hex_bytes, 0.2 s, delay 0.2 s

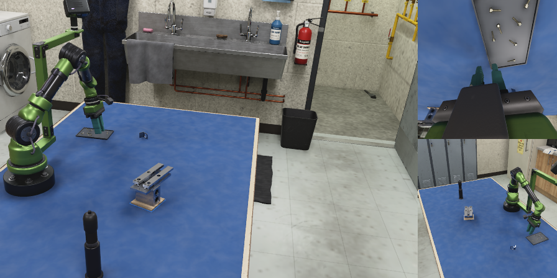R -440 784 1706, 19 98 -9, 17 5 98, 22. Camera 832, 3 42 91, 100 -6 0

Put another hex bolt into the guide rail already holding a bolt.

86883486C7E28297CDC3E
